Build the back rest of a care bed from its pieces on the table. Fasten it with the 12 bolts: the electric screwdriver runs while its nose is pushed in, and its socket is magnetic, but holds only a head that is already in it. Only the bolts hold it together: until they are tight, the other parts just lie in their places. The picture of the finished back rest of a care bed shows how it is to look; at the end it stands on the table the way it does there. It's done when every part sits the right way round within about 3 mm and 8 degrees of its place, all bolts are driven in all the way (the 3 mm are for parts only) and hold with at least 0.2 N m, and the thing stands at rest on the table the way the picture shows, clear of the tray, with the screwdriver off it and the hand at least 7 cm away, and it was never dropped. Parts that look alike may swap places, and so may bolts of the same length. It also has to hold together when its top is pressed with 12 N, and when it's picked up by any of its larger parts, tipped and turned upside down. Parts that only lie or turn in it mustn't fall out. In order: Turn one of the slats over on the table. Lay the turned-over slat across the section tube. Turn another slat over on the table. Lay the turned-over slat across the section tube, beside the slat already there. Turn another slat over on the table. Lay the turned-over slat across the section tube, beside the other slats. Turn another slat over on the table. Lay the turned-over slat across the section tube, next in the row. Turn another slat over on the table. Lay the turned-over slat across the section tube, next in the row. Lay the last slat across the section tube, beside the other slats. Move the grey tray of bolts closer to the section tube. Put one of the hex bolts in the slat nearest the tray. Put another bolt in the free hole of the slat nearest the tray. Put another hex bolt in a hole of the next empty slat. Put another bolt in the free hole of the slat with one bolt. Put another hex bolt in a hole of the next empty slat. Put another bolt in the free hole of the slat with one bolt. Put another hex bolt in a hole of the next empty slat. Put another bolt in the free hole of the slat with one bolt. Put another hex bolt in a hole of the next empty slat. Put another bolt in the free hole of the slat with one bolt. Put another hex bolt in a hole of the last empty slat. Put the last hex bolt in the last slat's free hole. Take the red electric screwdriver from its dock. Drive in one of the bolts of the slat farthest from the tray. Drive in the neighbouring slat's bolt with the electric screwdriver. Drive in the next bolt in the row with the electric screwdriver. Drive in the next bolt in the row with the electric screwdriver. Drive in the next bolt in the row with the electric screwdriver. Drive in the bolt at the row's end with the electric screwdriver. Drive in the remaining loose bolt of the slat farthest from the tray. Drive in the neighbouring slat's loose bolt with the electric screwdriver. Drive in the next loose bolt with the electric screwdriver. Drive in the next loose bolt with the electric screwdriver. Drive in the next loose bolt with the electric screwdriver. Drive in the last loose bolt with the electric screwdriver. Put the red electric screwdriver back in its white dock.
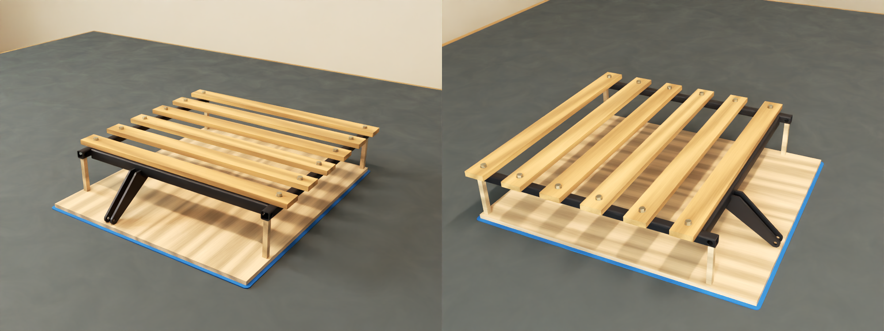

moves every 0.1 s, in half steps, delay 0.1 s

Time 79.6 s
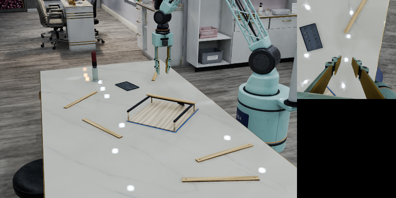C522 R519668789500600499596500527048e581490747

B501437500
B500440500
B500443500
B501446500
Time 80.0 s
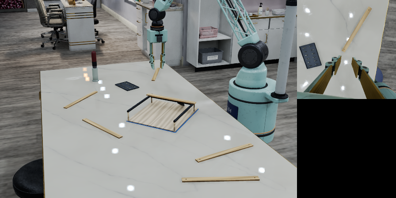C522 R511668815500600499596500527048e573490774

B501450500
B500455500
B500461499
B501466500
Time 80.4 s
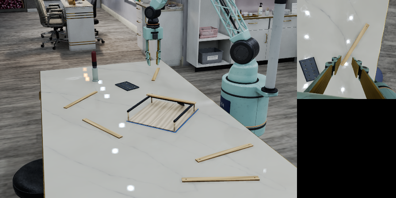C522 R505668836500600499596500527048e567490795

B501472500
B500478500
B500484500
B500490500
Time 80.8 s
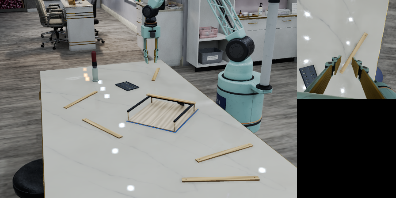C522 R501668847500600499596500527048e563490808

hold
hold
hold
hold
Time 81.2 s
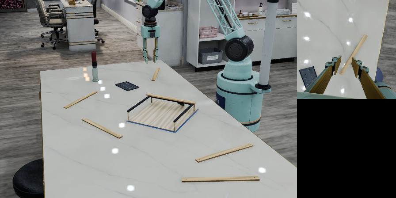C522 R501668848500600499596500527048e562490810

hold
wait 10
R505500502500506500500
R511502503500512500500
R521510505500518500500
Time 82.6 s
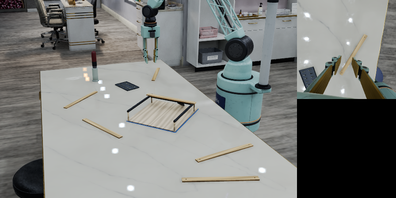C522 R501668848500600499597500525048e562490810

R526520506500524500500
R527528508501528502500
R525534509501530502500
R524534507500530500500
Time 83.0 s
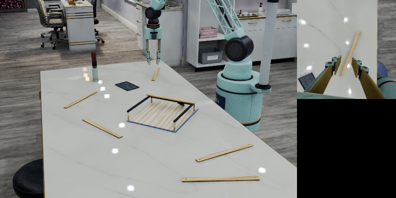C522 R506672850499600500600501507048e563491813

R521530505500528500500
R513522502502520499500
R507516501502512499500
R503508501
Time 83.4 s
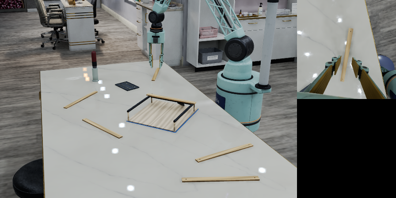C522 R511679851499600500599501487048e561493816

hold
hold
hold
hold
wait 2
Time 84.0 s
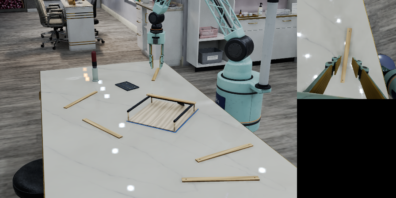C522 R511680851499600500599501485048e560493817

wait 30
R501500502498500501500
R501494511494500501500
R503488526489500501500
R505486550481500503500
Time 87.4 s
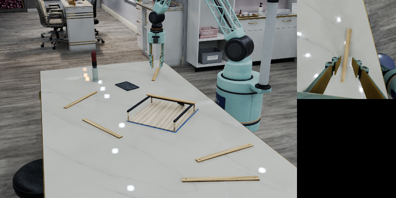C522 R511679853499600497599501485048e561494818

R506488574474500503500
R511498590468500504500
R511510594466500505500
R510524593469500506500
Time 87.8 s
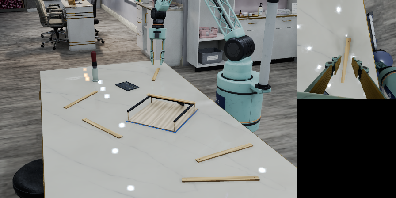C522 R513677869496597478599500485048e565499834

R507532580472500506500
R507530558480500504500
R503522535488500502500
R501512513
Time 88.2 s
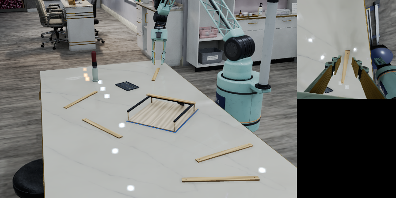C522 R515683884494591459599500486048e565514857

R500506504
R499500498501500502500
hold
hold
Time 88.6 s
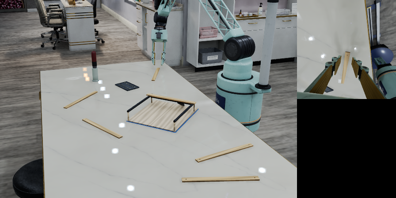C522 R515684885493590458599501486048e565517860

hold
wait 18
R500502500500500500488
R502506499
R502514499
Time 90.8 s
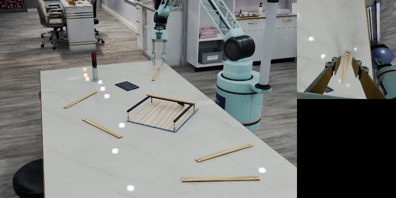C522 R515684885493590458599501486043e565517860

R502520499
R502524499
R501522497
R499518498
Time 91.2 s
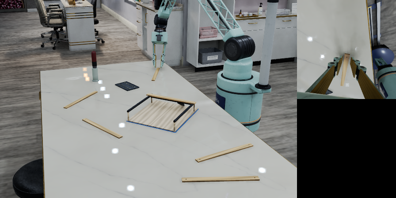C522 R515689885493590458599501486036e564519862

R499512498
R500506500
hold
hold
hold
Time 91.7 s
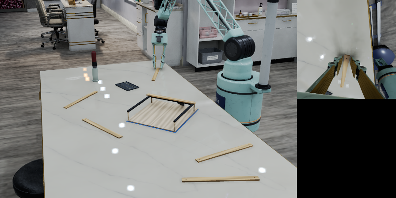C522 R515690885493590458599501486036e563520862

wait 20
R500506500500502500479
hold
hold
hold
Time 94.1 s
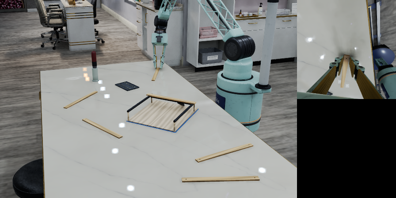C522 R515691885493591458599500485021e563520862

hold
hold
R499500498501498502492
R497496499
R496478497504500500500
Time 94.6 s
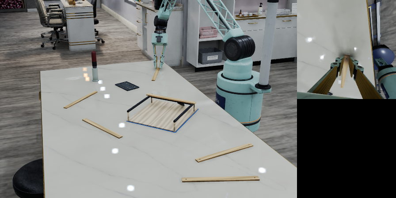C522 R515691885493591458599501485022e563520862

R498454496512502498500
R499432494523502496500
R500420491531502494500
R501412486535504492500
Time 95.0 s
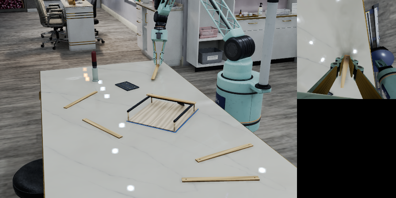C522 R514682884493594467599502484022e566510853

R504408482534506491500
R506410481534506491500
R506414478535506490500
R504418477535506490500
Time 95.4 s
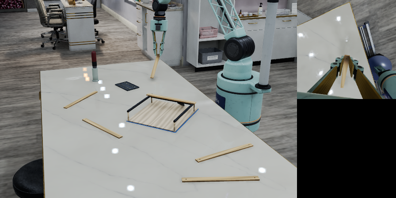C522 R515662881497600493598502480022e574492828

R499424478534506488500
R498432480534508488500
R498436480534508488500
R501440477534508488500
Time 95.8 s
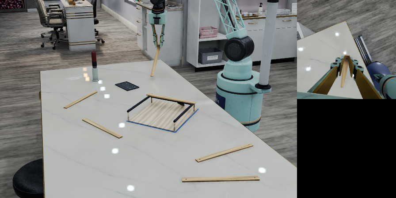C522 R516645876503598519597502475022e580481807

R500446475534508488500
R498452476534508488500
R496458477535508485500
R496462477535508485500
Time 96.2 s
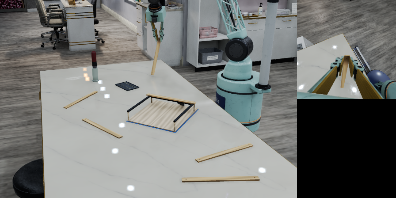C522 R516633871512590543595502470022e582477793

R496466477535508485500
R497468479535510485500
R496474480535510485500
R497482481534508483500
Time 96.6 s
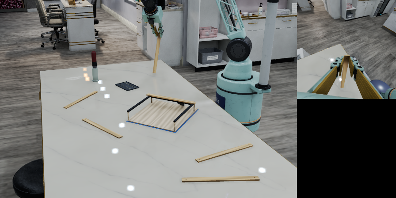C522 R515625865522574563594502465022e575479785

R493490483534508483500
R490496482536510483500
R489502481536510483500
R490508478536510483500
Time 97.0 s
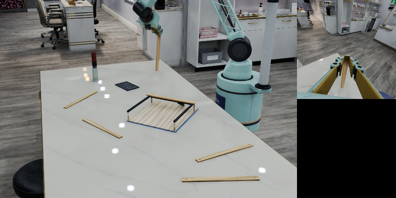C522 R514622861533554577592501460022e559485780

R491518480533508482500
R489528481533508482500
R491534480533508482500
R490540478533504482500
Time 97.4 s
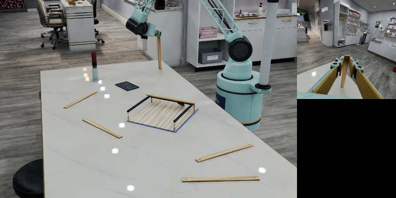C522 R512625857543530585589501455022e536500777

R490544478530502484500
R487542475521502488500
R484536470504502498500
R482530467486500508500
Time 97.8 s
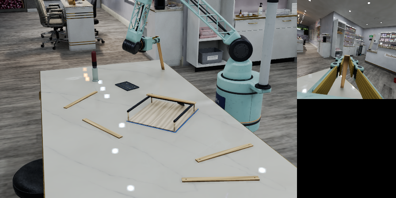C522 R510634851547506588588501453022e514520774

R482528467469500515500
R482526467462500518500
R482526467461502521500
R483528468463500520500
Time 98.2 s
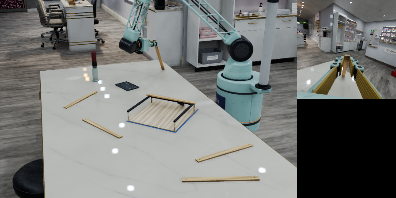C522 R505639843546522586588500453022e518515768

R482528467465500519500
R482526467463500520500
R478528469463500520500
R479530470461500521500
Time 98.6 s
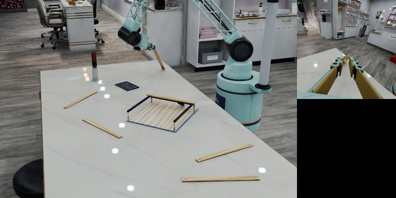C522 R501645836542547578588500452022e529506768

R481532469461500521500
R485534469461500521500
R486538471463498520500
R487542473463500520500
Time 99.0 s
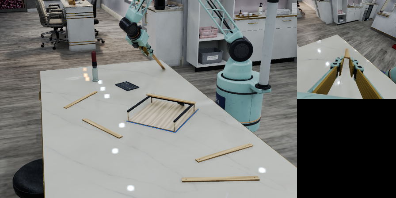C522 R497652829534570563588500452022e538498771

R488544474461500521500
R488548477461500521500
R487550480460500522500
R488552482461500521500
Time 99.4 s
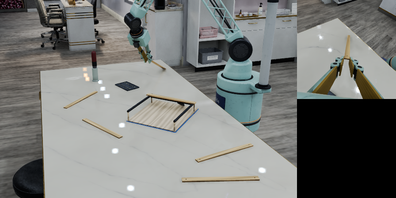C522 R495663823524586545588501452022e544494776

R491554484461500521500
R491558487463500520500
R494556489465500519500
R496554493471500518500
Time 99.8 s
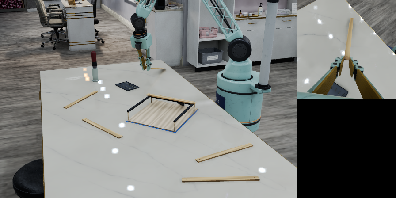C522 R493675819512597522588500452022e545494786

R500546500478500514500
R499540503483500511500
R499532503486500508500
R498526501489500506500
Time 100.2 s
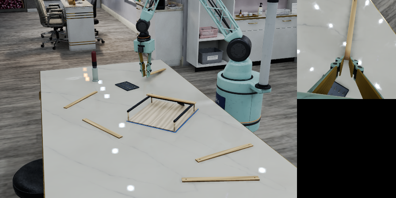C522 R492686819503600506588500452022e543498795

R501522502493500504500
R500518500496500505500
R500512500
R500506500
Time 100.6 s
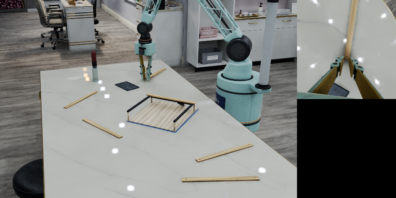C522 R492691819500600501588501452021e541500800

R498502501498500501500
hold
hold
R500500500
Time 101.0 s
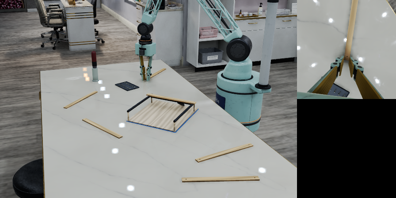C522 R492692819499600500588501452021e541501800

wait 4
R500500500500500500526
hold
hold
hold
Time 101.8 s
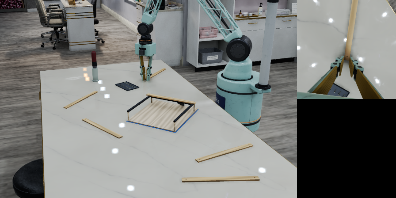C522 R492692819499600500588501452027e541501800

hold
hold
hold
R500496500
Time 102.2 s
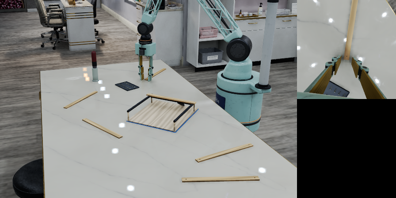C522 R492691819499600500588501452048e541501800

R501488502
R507472512
R513458527
R526454547
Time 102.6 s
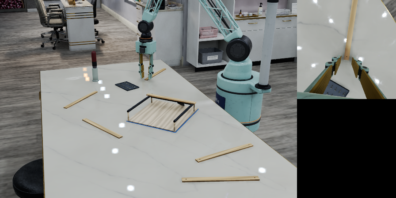C522 R493687821499600500588501452048e544499800

R535458563
R541468575
R541476580
R541492580
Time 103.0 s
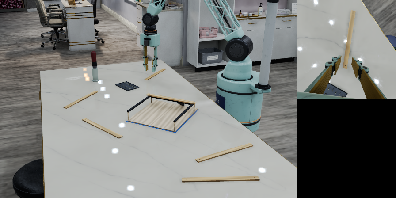C522 R501678835498600499588502452048e555493806

R540504574
R531512556
R520514532
R509510513
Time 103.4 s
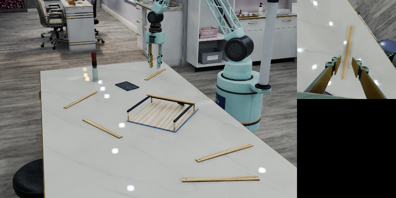C522 R509679849498600499588501452048e560493815

hold
R500500500
R500502500
hold
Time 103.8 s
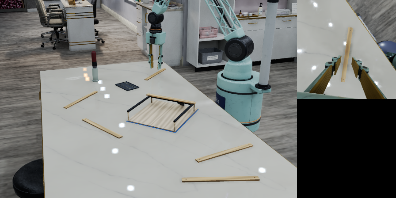C522 R509680850499600500588501452048e560494816

hold
hold
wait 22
R500502500500500500490
R499508503
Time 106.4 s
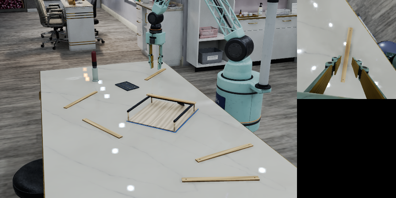C522 R509680850499600500588501452048e560494816

R501518506
R502534508
R504544507
R503542505
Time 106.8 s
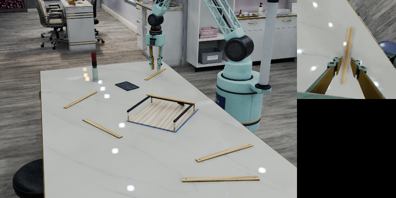C522 R510684851499600500588501452038e557496819

R503528505
R502516504
R501508502
hold
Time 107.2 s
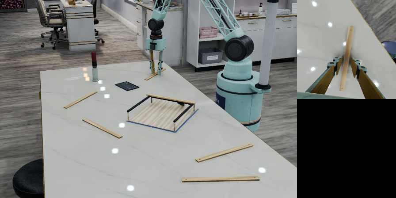C522 R510691852499600500588501452038e553500822

hold
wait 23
R500502500500500500472
hold
hold
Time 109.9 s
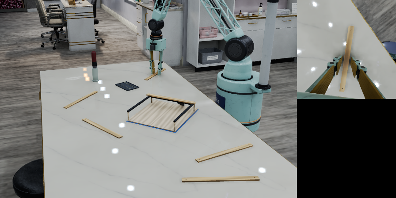C522 R510691852499600500588501452038e553501822

hold
R500500500
hold
R500496500
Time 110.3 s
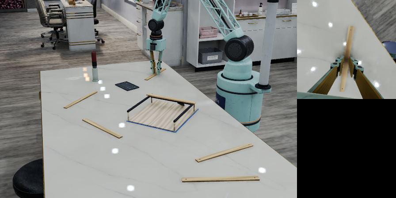C522 R510692852499600500588501452022e553501823

R499490498
R499480494500498500500
R500468479500494500500
R502458458499488498500
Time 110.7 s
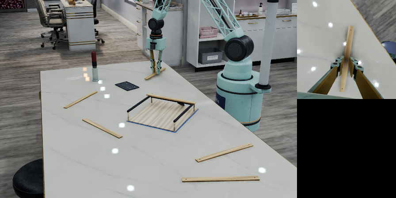C522 R510689852499600500588501453021e554499821

R505456434499480498500
R507460417499476498500
R505462409497474499500
R505468406497474499500
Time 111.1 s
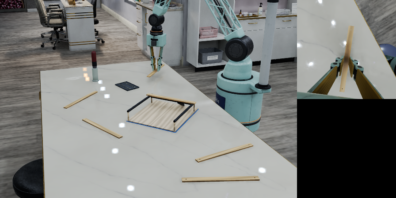C522 R511680838499600501594501465021e559491809

R507472405495474498500
R507478405495474498500
R508482402495472498500
R507486400495472498500
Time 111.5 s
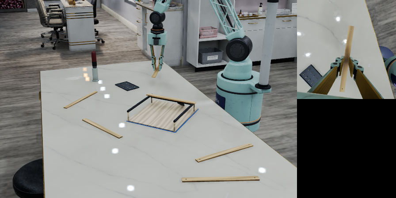C522 R512674817499600502599501485021e564485794

R508484398495474498500
R510482397495474498500
R511484398495472498500
R512486398493472499500
